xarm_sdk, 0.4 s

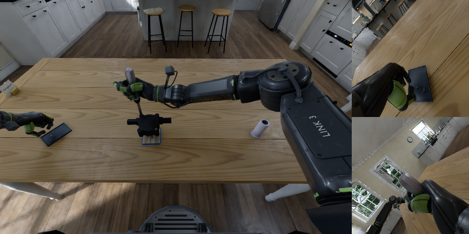R 472 212 270, -50 86 0, 86 50 5, 0, tips 35 65 102, 20 40 66, 5 39 67, -10 34 62, -22 32 59. L 470 596 42, -5 2 -100, -96 27 5, 2, tips 18 -34 106, 18 -60 108, 6 -44 74, -9 -40 66, -21 -39 59. Base. Head 0 50. Camera 100 4 588, 64 0 -77, 0 -100 0
right.set_servo_cartesian([472.4, 211.8, 269.9, 95.0, -86.8, -154.7])
right.set_gripper_position(0)
right.move_thumb(34.9, 65.2, 102.1)
right.move_index(20.2, 39.7, 66.4)
right.move_middle(5.1, 38.8, 66.6)
right.move_ring(-9.6, 33.5, 62.0)
right.move_little(-22.4, 32.3, 58.9)
left.set_servo_cartesian([469.8, 596.1, 42.0, 177.0, 0.1, -105.8])
left.set_gripper_position(20)
left.move_thumb(17.7, -34.4, 106.3)
left.move_index(18.3, -59.5, 107.7)
left.move_middle(6.4, -43.7, 74.3)
left.move_ring(-9.5, -39.9, 65.7)
left.move_little(-21.4, -38.9, 59.3)
base.move(0.0, 0.0, 0.0)
head.move(0.0, 49.9)

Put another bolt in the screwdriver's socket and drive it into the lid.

right.set_servo_cartesian([472.6, 211.7, 266.7, 101.1, -87.1, -160.9])
right.move_thumb(34.4, 68.3, 100.3)
right.move_index(20.4, 44.7, 56.4)
right.move_middle(4.6, 44.8, 54.6)
right.move_ring(-10.4, 44.5, 54.9)
right.move_little(-21.6, 40.6, 50.3)
left.set_servo_cartesian([469.5, 596.1, 42.3, 177.0, 0.1, -105.8])
left.set_gripper_position(21)
left.move_thumb(17.9, -34.7, 106.5)
left.move_index(18.3, -59.3, 107.6)
left.move_middle(6.3, -43.7, 74.5)
left.move_ring(-9.6, -39.9, 65.6)
left.move_little(-21.2, -38.8, 59.3)
